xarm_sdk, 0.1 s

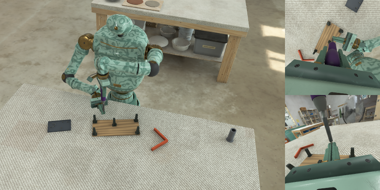R 500 3 131, 82 57 -5, 57 -82 0, 2. L 508 8 300, 1 -1 -100, -82 -57 0, 35. Base. Camera 1794 445 1441, -76 -12 -65, -21 98 7
right.set_servo_cartesian([500.0, 3.2, 130.5, -179.3, -87.0, 34.0])
right.set_gripper_position(12)
left.set_servo_cartesian([508.0, 8.4, 300.1, -180.0, -0.6, -55.2])
left.set_gripper_position(271)
base.move(0.0, 0.0, 0.0)

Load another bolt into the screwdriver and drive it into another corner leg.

right.set_servo_cartesian([499.8, 3.4, 131.9, -179.6, -87.3, 34.3])
right.set_gripper_position(3)
left.set_servo_cartesian([505.9, 8.4, 299.6, -180.1, -0.5, -55.1])
left.set_gripper_position(194)
